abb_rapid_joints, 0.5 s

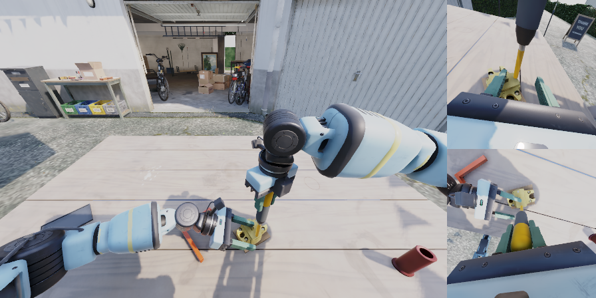R joints 125 32 -87 109 98 -94 49, 455 -109 219, 0 0 -100, 48 -88 0, 31. L joints 86 28 -86 94 128 -29 105, 446 -84 69, -9 -94 -32, -99 10 -2, 60. Torso joints 393. Base. Camera 207 0 555, 83 0 -56, 0 -100 0
T_ROB_R: MoveAbsJ [125.0,31.8,-87.4,109.4,97.7,-93.9,49.3], vmax, fine, tool0;
T_ROB_R: g_MoveTo 30.8;
T_ROB_L: MoveAbsJ [85.7,27.7,-86.5,94.0,127.8,-28.8,104.8], vmax, fine, tool0;
T_ROB_L: g_MoveTo 59.9;
Set_torso [392.6];
Set_base [0.0,0.0,0.0];

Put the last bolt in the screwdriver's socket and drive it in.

T_ROB_R: MoveAbsJ [124.8,31.8,-87.6,109.4,97.4,-93.7,49.3], vmax, fine, tool0;
T_ROB_R: g_MoveTo 0.5;
T_ROB_L: MoveAbsJ [86.0,27.5,-87.1,93.5,127.8,-29.1,105.6], vmax, fine, tool0;
Set_base [0.0,0.1,0.0];
